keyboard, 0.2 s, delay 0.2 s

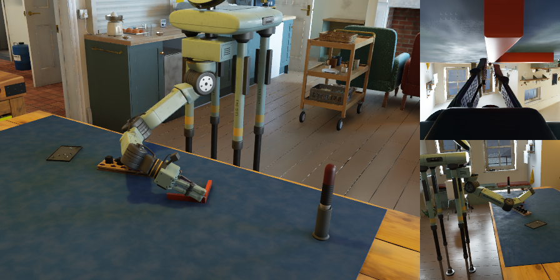R -19 667 1205, 89 44 -14, 16 0 99, 13. Base. Camera 707, 1 37 93, 100 -2 0

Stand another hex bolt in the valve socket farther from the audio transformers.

> f3
